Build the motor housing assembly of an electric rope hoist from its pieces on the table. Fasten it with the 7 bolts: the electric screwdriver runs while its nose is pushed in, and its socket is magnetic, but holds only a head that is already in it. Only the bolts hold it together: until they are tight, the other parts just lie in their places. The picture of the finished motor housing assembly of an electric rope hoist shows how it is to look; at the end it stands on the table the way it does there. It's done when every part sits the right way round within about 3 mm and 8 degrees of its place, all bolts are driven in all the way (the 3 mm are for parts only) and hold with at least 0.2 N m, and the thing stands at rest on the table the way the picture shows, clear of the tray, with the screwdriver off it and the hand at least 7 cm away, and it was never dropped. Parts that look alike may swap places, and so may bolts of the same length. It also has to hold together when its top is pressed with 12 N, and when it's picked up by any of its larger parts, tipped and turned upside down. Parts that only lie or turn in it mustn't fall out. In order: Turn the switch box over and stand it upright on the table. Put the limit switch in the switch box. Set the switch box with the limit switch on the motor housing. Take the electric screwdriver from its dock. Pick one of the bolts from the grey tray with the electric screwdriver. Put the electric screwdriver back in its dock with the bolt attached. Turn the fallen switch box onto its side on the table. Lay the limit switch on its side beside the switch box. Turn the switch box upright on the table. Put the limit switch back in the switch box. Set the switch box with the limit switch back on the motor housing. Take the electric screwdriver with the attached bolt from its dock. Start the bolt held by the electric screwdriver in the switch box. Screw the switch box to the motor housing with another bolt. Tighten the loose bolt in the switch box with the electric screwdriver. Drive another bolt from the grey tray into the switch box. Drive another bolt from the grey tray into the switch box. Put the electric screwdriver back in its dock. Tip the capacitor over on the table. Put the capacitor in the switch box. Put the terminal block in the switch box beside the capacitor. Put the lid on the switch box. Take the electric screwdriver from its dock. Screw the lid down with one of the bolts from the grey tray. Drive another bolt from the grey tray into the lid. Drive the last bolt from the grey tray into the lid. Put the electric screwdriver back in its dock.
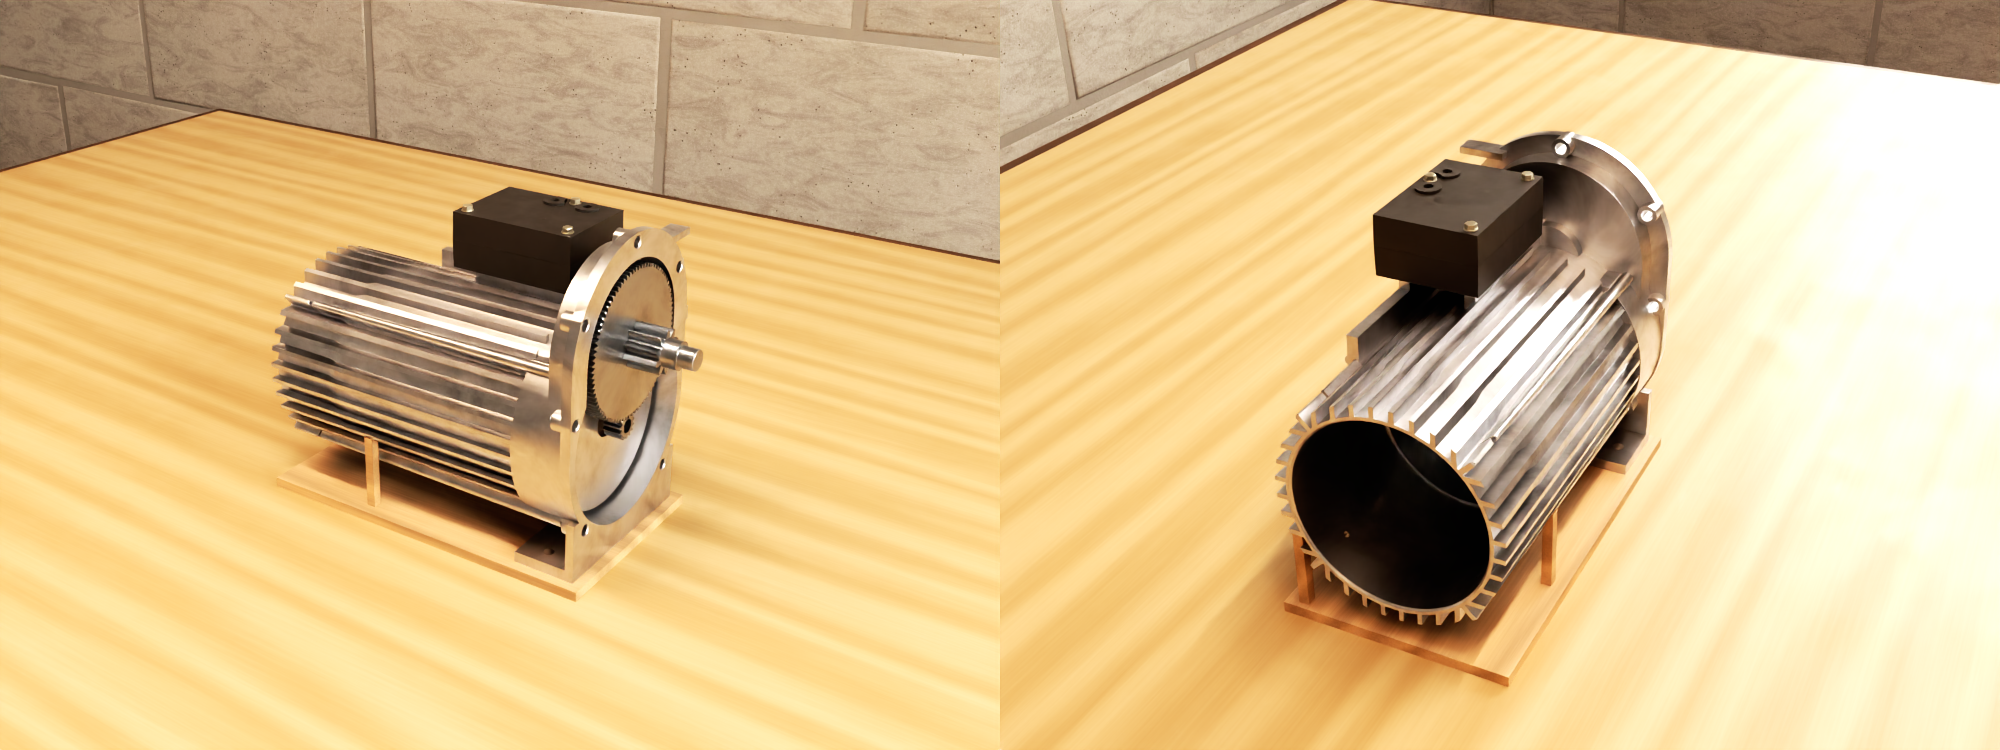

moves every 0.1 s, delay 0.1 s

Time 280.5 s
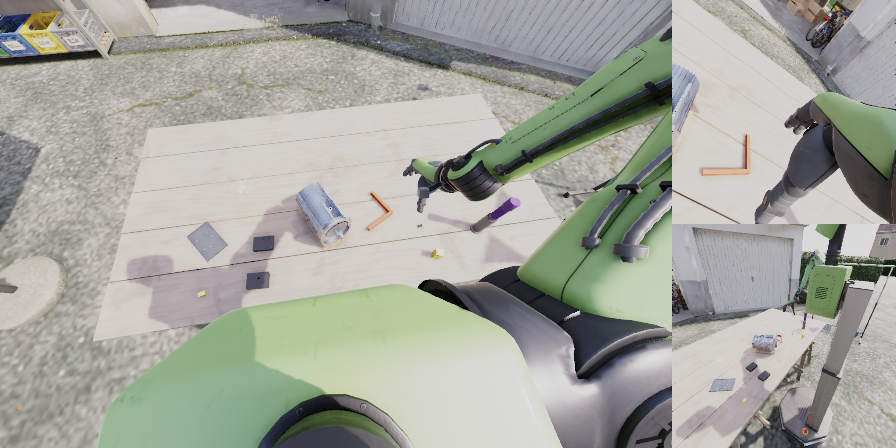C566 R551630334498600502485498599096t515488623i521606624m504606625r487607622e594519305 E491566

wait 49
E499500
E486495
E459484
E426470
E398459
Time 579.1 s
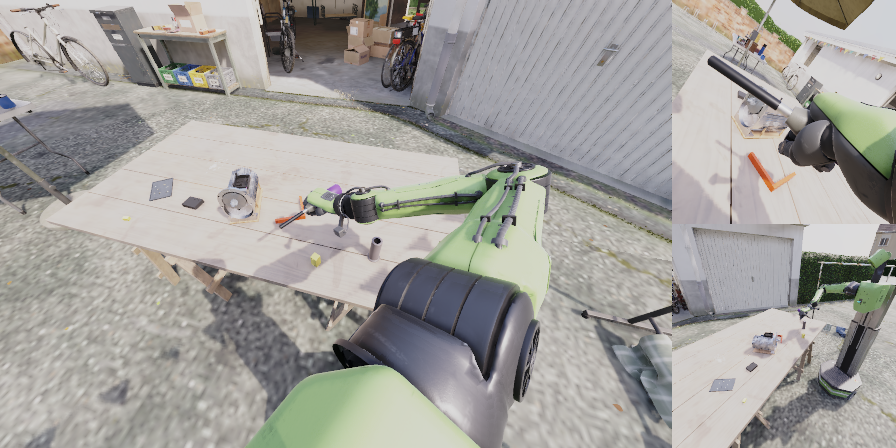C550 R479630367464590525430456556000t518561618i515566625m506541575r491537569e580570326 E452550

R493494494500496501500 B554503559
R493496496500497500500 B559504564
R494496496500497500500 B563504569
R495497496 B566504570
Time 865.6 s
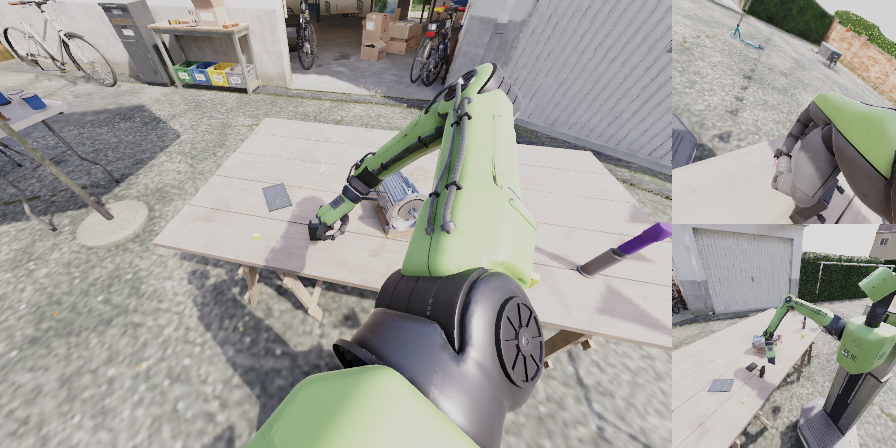C550 R496636349488597480412480457000t517535606i519555608m506545564r490543557e555539343 E452550

hold
hold
R500504500
R500512500t501505498e499512500
R499521500e499521500
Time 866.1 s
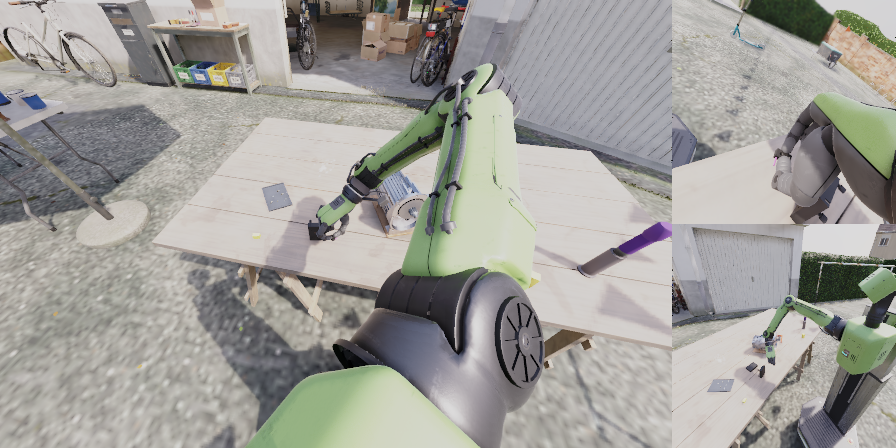C550 R496637349488597480412480457000t517535606i519555608m506545564r490543557e555538343 E452550

R499526500e499526500
R499527501499500500500e499528500
R499525501e498527500
R498520501e498524500
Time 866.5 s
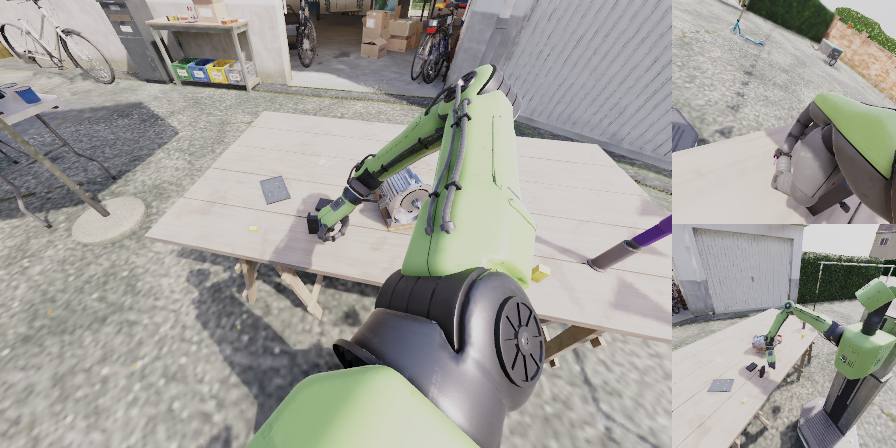C550 R496638349488597481411481458000t518535606i519555608m506545564r490543557e555538343 E452550

R498513501e498517500
hold
hold
hold
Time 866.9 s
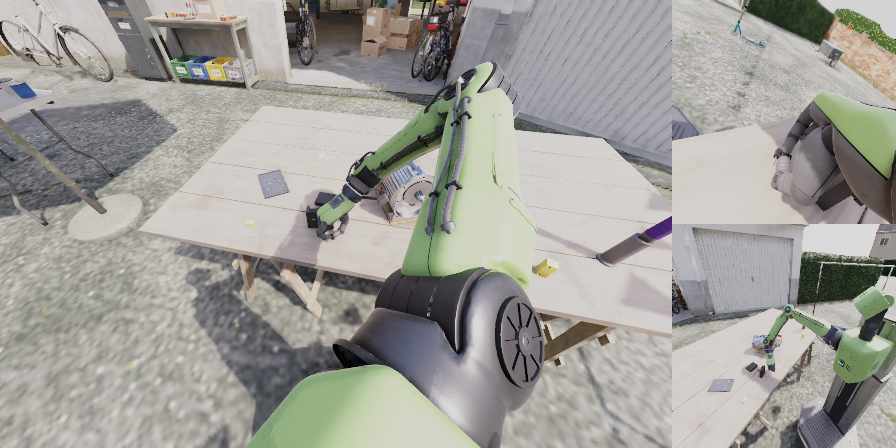C550 R495636349488597480412480458000t518535606i519555608m506545564r490543557e555539343 E452550

hold
hold
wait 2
R500502499501500500500
R500509499504501499500
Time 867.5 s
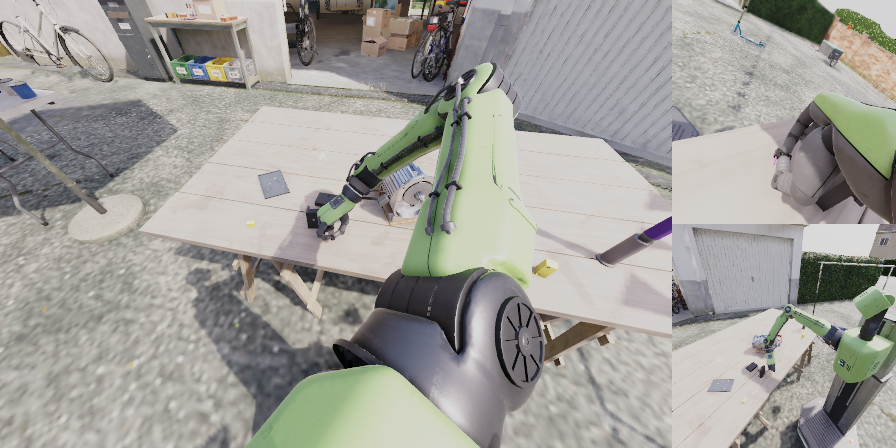C550 R495636349488597480412480458000t518535606i519555608m506545564r490543557e555539343 E452550

R499514499506503498500
R499514500507503497500
R500513500507503497500
R500511499506503498500
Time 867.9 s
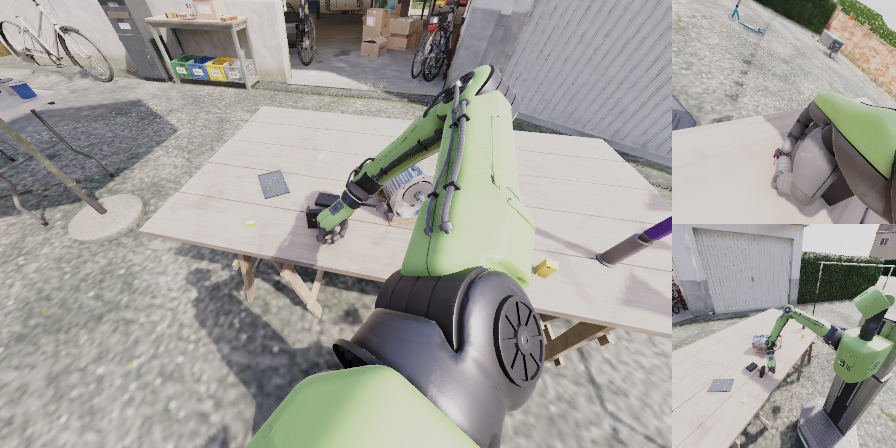C550 R495641349490599488410486459000t518535606i519555608m506545564r490543557e555539343 E452550

R500508499505502499500
R500504500
hold
hold
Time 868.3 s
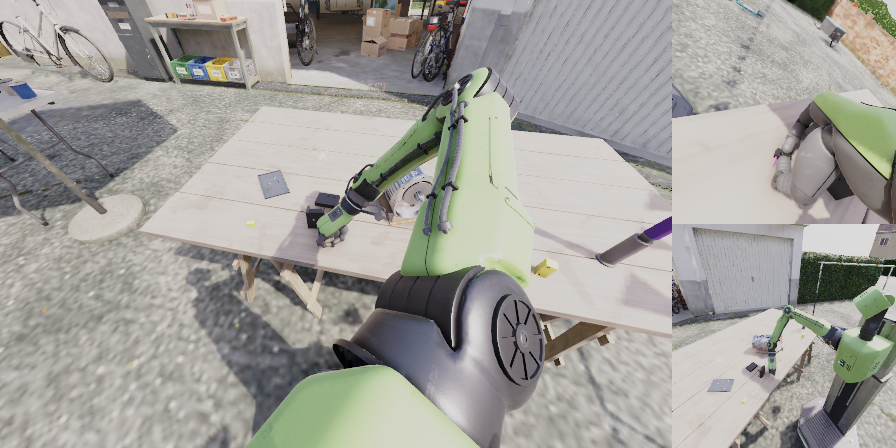C550 R495645349492600495409490461000t518535606i519555608m506545564r490543557e555540343 E452550

hold
Rt501504498i501496498
Rt500502499i500498499
Rt500499500i500501500
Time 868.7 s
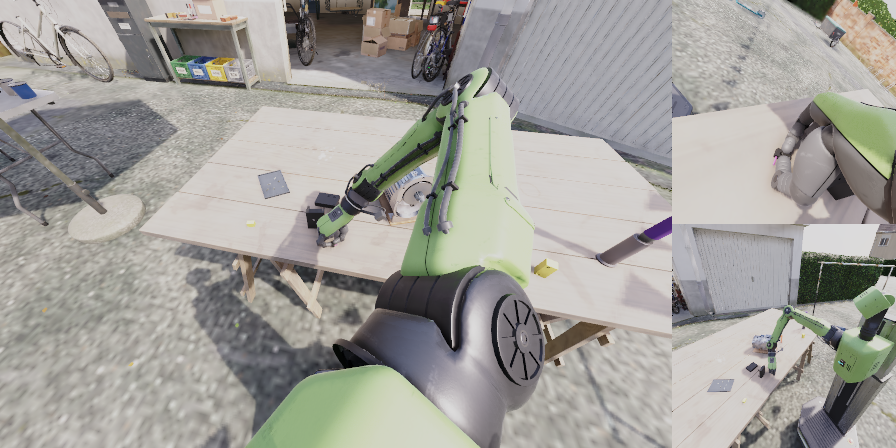C550 R495645349492600495409490461000t518535606i519555608m506545564r490543557e555540343 E452550

Rt500498500i500502500
Rt500496501i500503500
Rt500496501i499504500
Rt500495500i499507500m500499503r500499503
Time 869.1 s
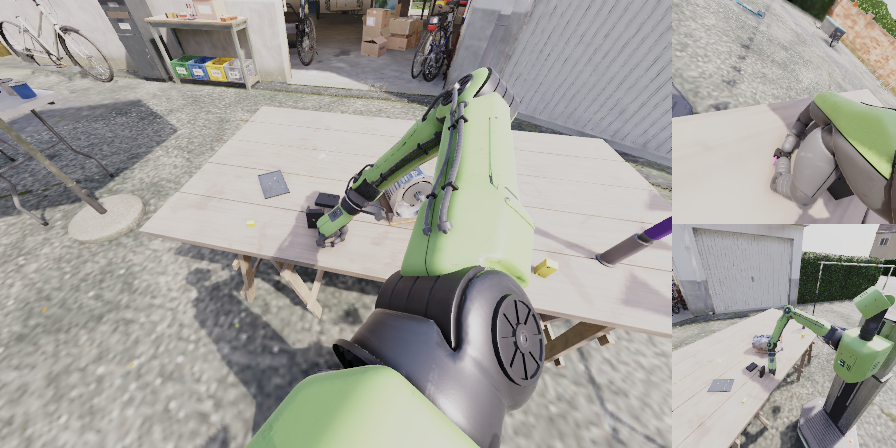C550 R495645349492600495409490461004t518532606i519557608m506545564r490543557e555540343 E452550

Rt500497500i499506500m500499507r500499505
Rm500499507r500499505
Rm500500506r500499505
Rr500498504
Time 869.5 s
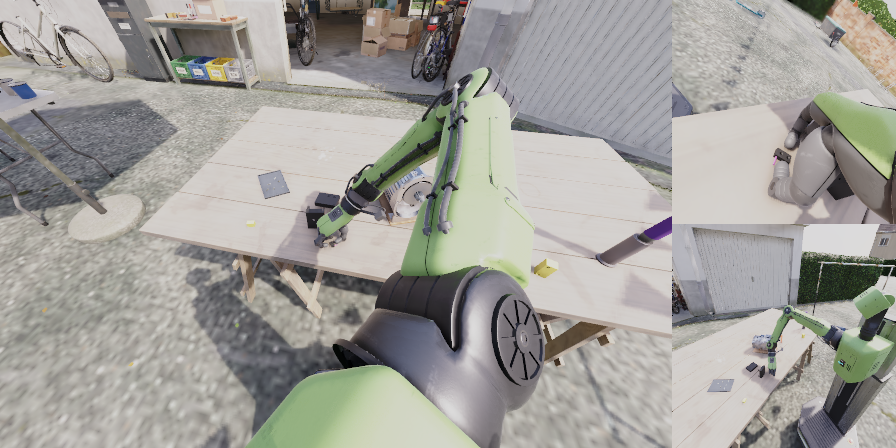C550 R495645349492600495409490461011t518528607i518564608m506543570r490542561e555540343 E452550

Rm500500502
hold
Rt499501500m500500501r500500501
hold
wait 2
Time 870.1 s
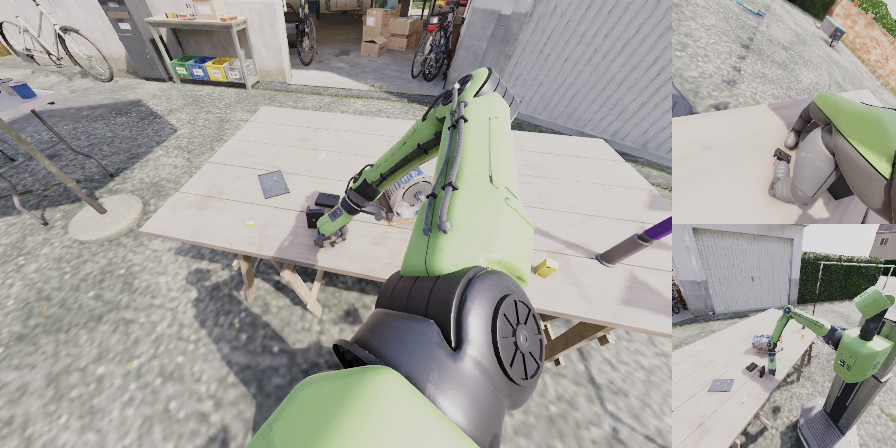C550 R495645349492600495409490461010t517529607i517565608m507543574r490540566e555540343 E452550

R500499500
R500497500498499500500
R500493500496498501500t501500500
R500489501494498502500
R500486501494498502500
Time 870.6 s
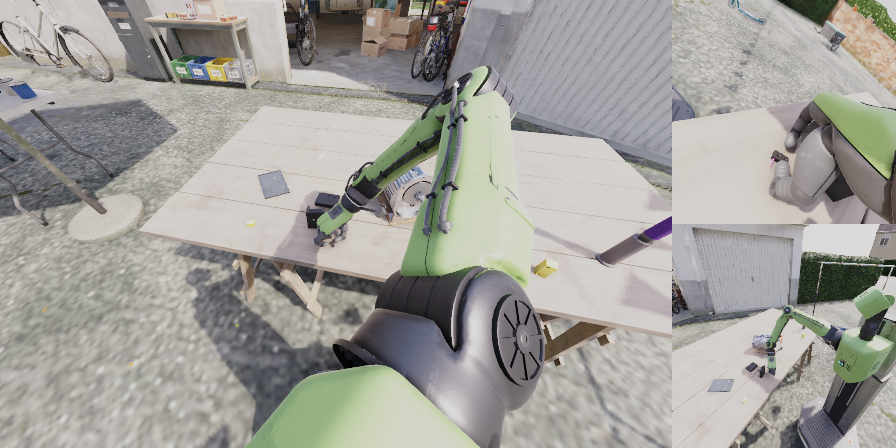C550 R495643349491599490409488459010t517529607i517565608m507543574r490540566e555540343 E452550

R500486501494497502500
R500484501493496502500
R500480501492496502500
R500483501494497501500
